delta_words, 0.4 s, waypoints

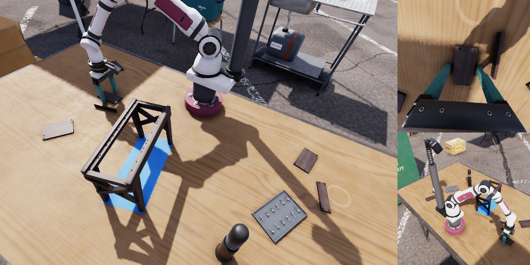R -366 606 719, 0 100 1, -41 1 -91, 65. Camera 619, 5 76 65, 100 -7 0

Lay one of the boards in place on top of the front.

R right 0 tipaway 0 close 7
